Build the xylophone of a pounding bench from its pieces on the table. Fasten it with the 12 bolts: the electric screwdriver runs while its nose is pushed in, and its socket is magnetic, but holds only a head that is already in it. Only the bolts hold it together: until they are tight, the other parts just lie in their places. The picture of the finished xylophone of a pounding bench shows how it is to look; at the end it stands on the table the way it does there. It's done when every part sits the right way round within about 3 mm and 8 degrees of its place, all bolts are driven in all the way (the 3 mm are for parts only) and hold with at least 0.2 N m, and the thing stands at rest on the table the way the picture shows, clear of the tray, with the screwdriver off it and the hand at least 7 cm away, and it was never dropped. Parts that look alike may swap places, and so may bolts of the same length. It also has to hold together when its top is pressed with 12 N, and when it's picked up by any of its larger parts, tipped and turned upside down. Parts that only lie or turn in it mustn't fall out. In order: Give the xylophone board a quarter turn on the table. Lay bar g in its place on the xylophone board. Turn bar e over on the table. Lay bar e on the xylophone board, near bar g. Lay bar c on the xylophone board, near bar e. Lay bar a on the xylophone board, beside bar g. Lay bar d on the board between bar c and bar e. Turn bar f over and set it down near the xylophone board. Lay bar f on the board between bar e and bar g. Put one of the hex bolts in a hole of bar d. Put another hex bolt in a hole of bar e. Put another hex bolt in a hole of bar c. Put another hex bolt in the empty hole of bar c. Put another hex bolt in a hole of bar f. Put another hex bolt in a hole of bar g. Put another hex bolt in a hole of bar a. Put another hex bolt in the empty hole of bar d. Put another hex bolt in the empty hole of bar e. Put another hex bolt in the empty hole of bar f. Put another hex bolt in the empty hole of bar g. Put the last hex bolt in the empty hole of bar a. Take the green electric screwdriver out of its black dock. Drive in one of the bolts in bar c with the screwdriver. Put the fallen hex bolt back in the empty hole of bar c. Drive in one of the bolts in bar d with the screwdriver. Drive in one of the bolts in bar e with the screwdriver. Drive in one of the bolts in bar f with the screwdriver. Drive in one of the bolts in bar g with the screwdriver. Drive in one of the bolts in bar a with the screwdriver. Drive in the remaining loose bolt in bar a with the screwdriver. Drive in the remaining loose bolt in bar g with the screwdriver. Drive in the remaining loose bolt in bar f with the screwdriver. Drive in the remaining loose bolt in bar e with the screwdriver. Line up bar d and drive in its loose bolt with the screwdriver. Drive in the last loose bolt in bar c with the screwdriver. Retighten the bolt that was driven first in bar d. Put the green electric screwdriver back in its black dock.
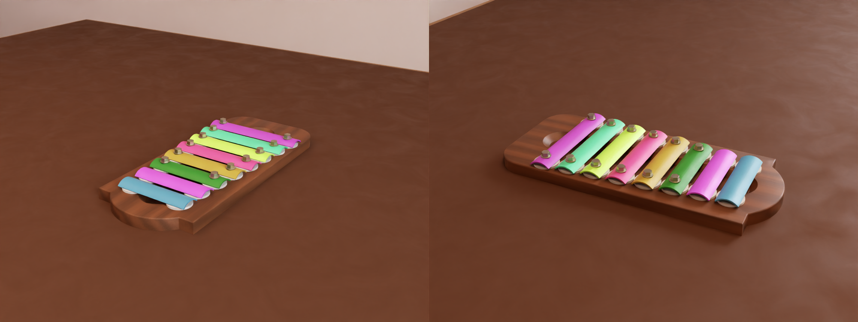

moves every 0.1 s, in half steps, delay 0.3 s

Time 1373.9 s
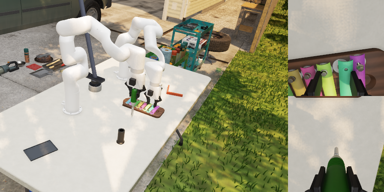C529 R509692589502600504591500458035e410610622 L543742652500600500583500445048e511623733

hold
hold
L501508502500500500490
hold
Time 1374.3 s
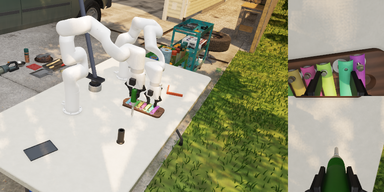C529 R509692589502600504591500458035e410610622 L543742652500600500583500445048e511623733

L501510502
hold
hold
hold
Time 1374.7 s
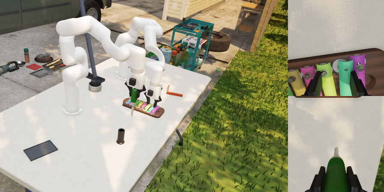C529 R509692589502600504591500458035e410610622 L543742652500600500583500445048e511623733

L501510502501502502504
hold
hold
hold
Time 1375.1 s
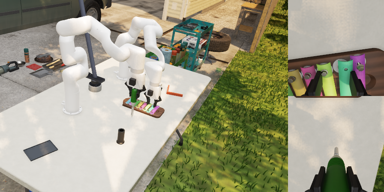C529 R509692589502600504591500458035e410610622 L543742652501600500584500445047e511622734

hold
hold
hold
hold
